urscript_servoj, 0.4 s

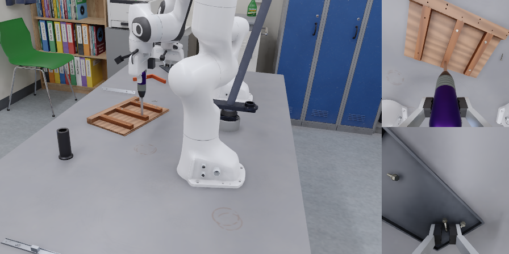R joints -29 37 -15 121 22 25 36, 455 -763 16, 0 0 -100, 99 -12 0, 10. L joints 28 -5 20 148 4 37 44, 357 42 188, -2 0 -100, 0 -100 0, 35. Camera -71 1325 632, 15 -89 -44, -98 -19 5
servoj([-0.5065, 0.6430, -0.2557, 2.1083, 0.3771, 0.4322, 0.6286]) # right
rq_move(223) # right
servoj([0.4809, -0.0906, 0.3417, 2.5892, 0.0630, 0.6504, 0.7666]) # left
rq_move(145) # left

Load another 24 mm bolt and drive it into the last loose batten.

rq_move(232) # right
servoj([0.4803, -0.0851, 0.3426, 2.5961, 0.0582, 0.6353, 0.7705]) # left
rq_move(254) # left
